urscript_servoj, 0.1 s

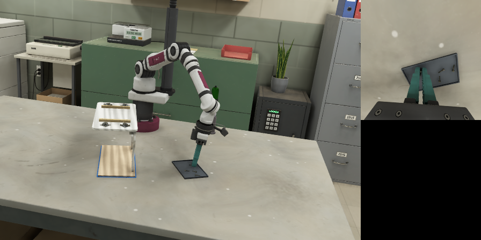R joints -45 58 74 -25 62 116, 359 319 16, 2 -14 -99, 99 14 0, 6. Camera 1778 473 669, -94 -15 -32, -19 98 9
servoj([-0.7851, 1.0179, 1.2887, -0.4287, 1.0806, 2.0199])
rq_move(236)

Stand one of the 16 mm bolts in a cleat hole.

servoj([-0.7858, 1.0065, 1.2917, -0.4324, 1.0901, 2.0169])
rq_move(255)
